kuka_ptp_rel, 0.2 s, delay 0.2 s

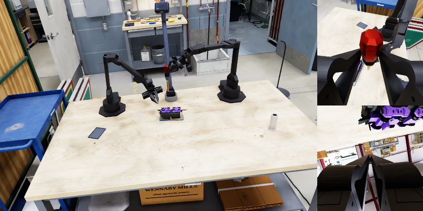R joints 88 5 131 -89 64 -37, 253 -119 139, 90 28 -33, -23 96 17, 2. L joints 72 -3 89 15 40 164, 188 -24 331, 10 -81 -57, -99 -14 3, 30. Camera 1719 -132 1003, -85 1 -52, 7 99 -9

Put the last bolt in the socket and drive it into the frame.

R: PTP_REL {A1 4.37, A2 0.85, A3 0.00, A4 -4.48, A5 0.21, A6 -1.77}
R: GRIP(0.0)
L: GRIP(19.9)
